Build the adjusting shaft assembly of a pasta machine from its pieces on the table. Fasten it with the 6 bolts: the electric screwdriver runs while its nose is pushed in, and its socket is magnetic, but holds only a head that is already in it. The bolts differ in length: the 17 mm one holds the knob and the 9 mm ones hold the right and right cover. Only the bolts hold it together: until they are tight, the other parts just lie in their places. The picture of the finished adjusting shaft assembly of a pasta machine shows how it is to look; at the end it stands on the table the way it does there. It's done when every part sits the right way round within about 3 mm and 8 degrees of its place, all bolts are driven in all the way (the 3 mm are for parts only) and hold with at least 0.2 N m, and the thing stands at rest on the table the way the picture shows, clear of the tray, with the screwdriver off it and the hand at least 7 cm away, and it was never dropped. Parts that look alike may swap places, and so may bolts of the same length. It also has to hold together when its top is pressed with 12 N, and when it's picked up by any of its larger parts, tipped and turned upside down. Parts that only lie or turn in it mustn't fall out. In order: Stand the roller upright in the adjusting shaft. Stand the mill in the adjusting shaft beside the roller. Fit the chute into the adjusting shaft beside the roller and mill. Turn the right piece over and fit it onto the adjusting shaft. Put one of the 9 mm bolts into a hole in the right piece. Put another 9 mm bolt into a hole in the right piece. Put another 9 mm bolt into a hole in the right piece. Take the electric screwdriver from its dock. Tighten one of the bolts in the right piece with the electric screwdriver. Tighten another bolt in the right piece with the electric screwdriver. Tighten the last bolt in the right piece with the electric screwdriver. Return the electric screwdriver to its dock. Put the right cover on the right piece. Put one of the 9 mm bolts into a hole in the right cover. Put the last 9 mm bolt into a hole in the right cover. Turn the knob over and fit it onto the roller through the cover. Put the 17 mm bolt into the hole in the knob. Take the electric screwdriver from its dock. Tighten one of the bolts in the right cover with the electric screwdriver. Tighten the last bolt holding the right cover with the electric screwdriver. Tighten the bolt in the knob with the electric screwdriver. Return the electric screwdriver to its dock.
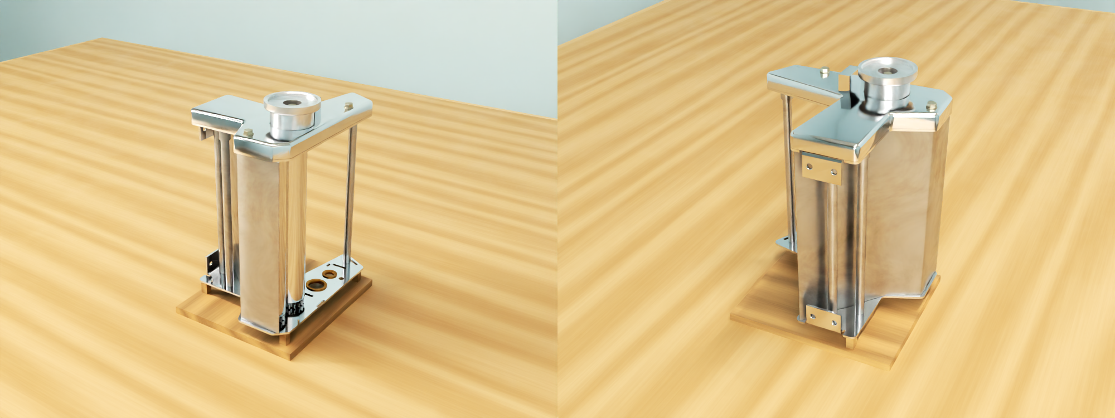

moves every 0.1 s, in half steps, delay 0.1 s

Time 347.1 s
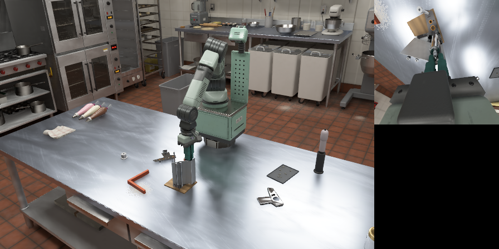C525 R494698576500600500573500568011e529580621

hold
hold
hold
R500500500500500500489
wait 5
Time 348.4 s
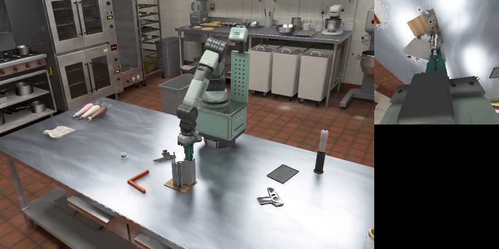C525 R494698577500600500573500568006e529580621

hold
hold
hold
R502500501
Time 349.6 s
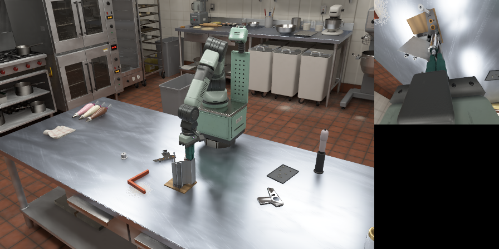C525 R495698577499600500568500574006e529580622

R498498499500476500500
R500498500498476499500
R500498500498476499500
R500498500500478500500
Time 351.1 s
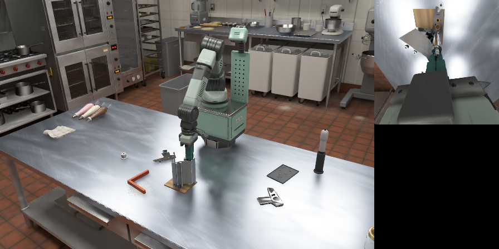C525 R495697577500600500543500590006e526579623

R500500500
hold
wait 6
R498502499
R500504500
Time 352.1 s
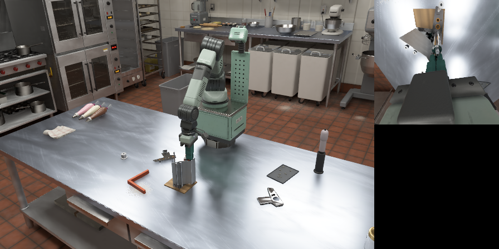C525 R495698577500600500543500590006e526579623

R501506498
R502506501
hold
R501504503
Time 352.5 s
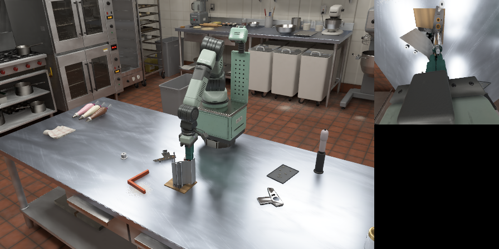C525 R495698576500600500543500590006e526579623

hold
R499504502
hold
hold
R500504500
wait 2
R502504501
hold
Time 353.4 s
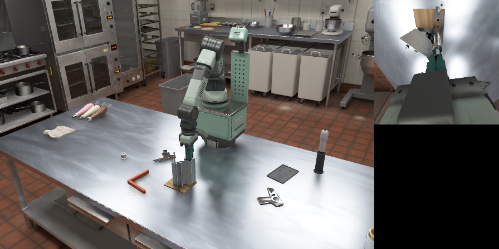C525 R495698577500600500543500590006e526579623

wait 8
R500502500
hold
hold
hold
hold
hold
hold
hold
R501502503
hold
hold
hold
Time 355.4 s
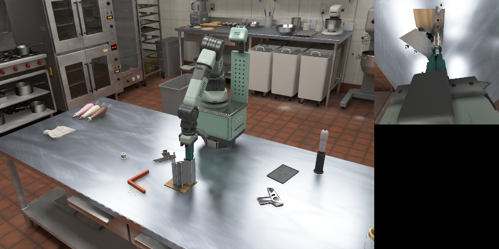C525 R495698577500600500543500590006e526579623

hold
hold
hold
hold
R500502500
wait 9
R500502500500500500515
R500502500500500500505
hold
hold
hold
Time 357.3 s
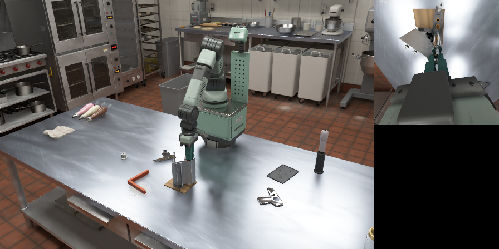C525 R495698577500600500543500590011e526579623

R500498500
R500492500500504500500
R500484500500510500500
R500480500500516500500
R500478500500520500500
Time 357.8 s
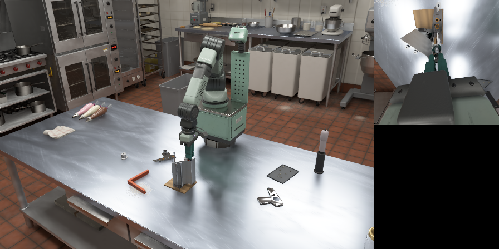C525 R495695577500600500547500588011e526578624

R500478500500520500500
R499482502500516500500
R499490502500510500500
hold
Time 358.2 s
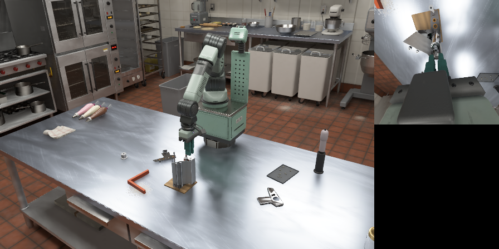C525 R495691577500600500558500581011e528576625

hold
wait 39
R500504500
R500510500
R500516500
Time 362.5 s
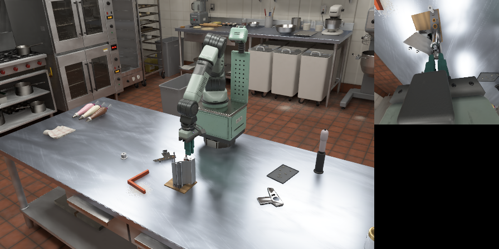C525 R495692577500600500559501581011e529576625

R500518500
R501518498
R501516498
R500510500
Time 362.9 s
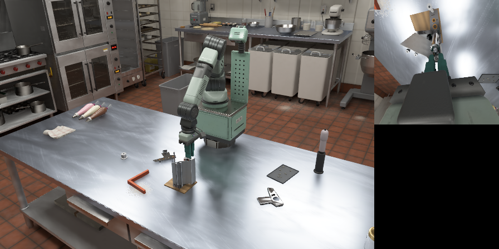C525 R495696577500600500559500581011e528578624

R499506502
hold
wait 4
R501502498
R503504499
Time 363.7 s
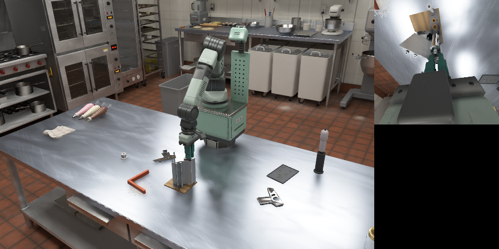C525 R495697577500600500559500581011e528579623

R502506501
R500508500
hold
R500500500
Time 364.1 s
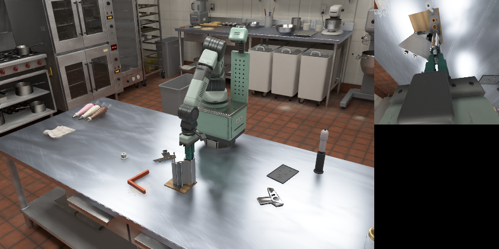C525 R495698577500600500559500581011e528579622

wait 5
R500500500500500500489
hold
hold
hold
hold
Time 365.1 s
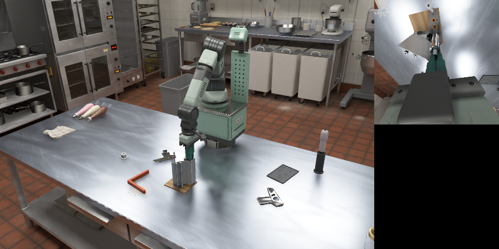C525 R495698577500600500559500581006e528579622

hold
hold
hold
hold
hold
hold
hold
hold
R497500501
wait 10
R501500498
hold
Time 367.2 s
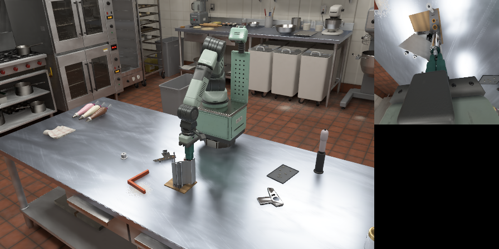C525 R495698577500600500559500581006e527579622

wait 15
R499500502
hold
hold
hold
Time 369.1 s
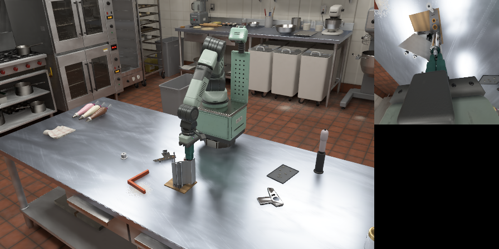C525 R495698577500600500559500581006e527579623

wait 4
R500500500500500500515
R500500500500500500505
hold
hold
hold
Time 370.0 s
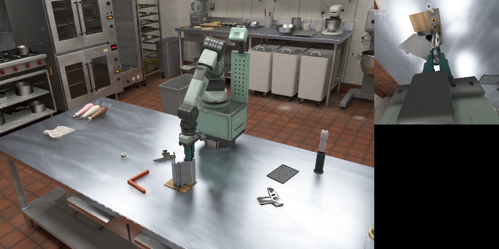C525 R495698577500600500559500581011e527579623

R500498500
R500494500
R500488500
R502482501
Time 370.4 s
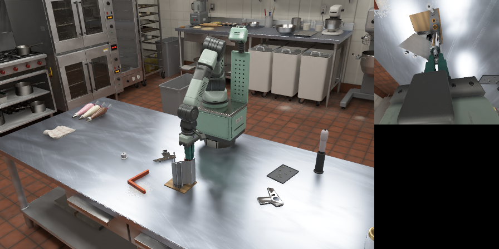C525 R495697577500600500559500581011e527579623

R502478501
R500478500
R501482498
R501486498
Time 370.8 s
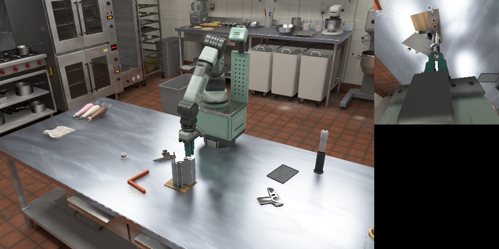C525 R495693577500600500559501581011e528577625

hold
hold
hold
hold
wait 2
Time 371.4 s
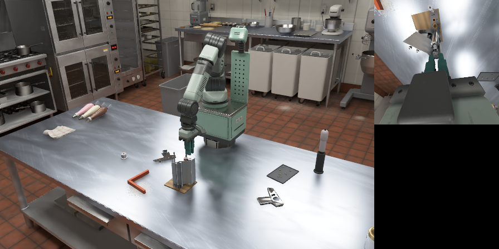C525 R495691577500600500559500581011e529576626

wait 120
R500498500
R499494502500502500500
R498488503500506500505
R496482507501512498500
R495478513501518498500
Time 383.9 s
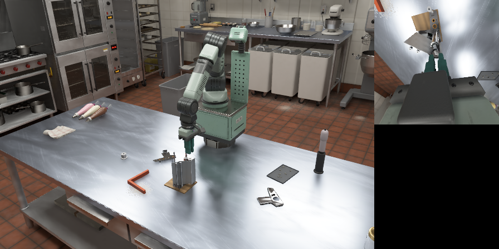C525 R495689577500600500562500579016e529575626

R492480518501526498500
R489486524501534498500
R488492530499538497500
R486496536499538497500
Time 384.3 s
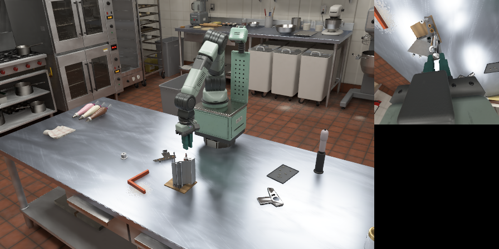C525 R493685582501600500577499563016e530572629

R483502538501538498500
R481504542501538498500
R479508545501538498500
R474510545500538496500
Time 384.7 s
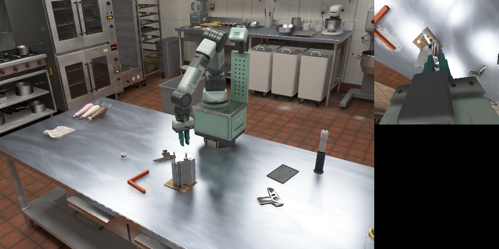C525 R489686591503600499592498538016e529570632

R469512542500538496500
R463514541501538498500
R460518542501538498500
R458522541501538498500
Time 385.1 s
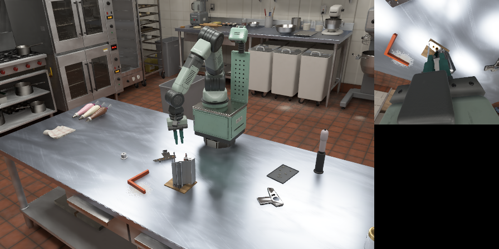C525 R482689600505600498599495511016e525570633

R458524545501538498500
R461524549499538497500
R462524554499538497500
R465526561501538498500
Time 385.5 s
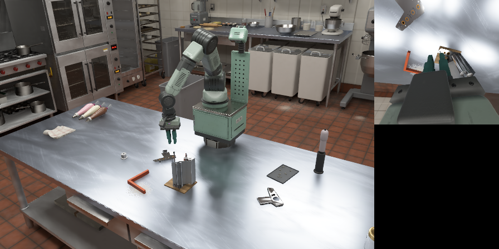C525 R473694610506600497598493481016e517572632

R468528564501538498500
R471530566499538497500
R474530566499538497500
R476530567501536498500
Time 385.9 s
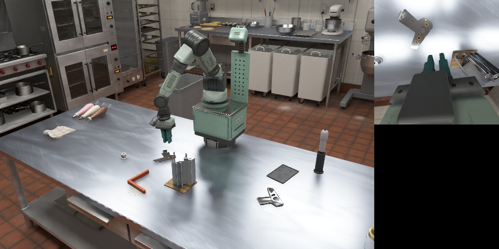C525 R466700625507600495588491453016e508574633

R478530566501536498500
R482530563502538497500
R483530562502540497500
R488530558499538497500
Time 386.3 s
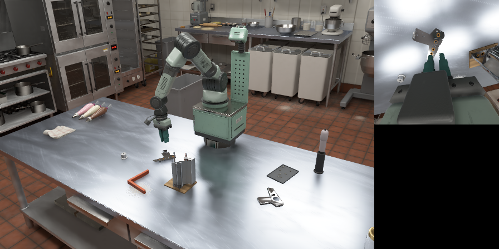C525 R461707639508600494571490430016e497577636

R491532552499536497500
R492530546501536498500
R495530541501538498500
R495532536501538498500
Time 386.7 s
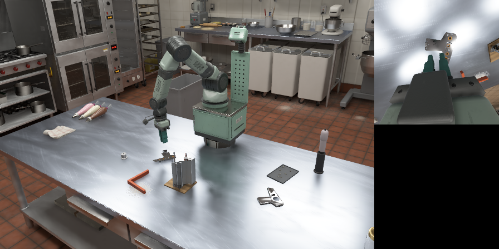C525 R459714650507599491548489413016e487581640

R497528530501534498500
R498524524501530498500
R500518516500522500500
R499510509500512500500
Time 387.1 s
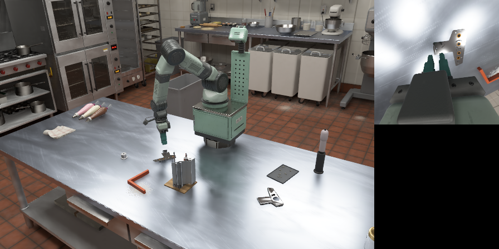C525 R458720656506599490525489404016e479586642

R500504504500506500500
hold
hold
R500500500
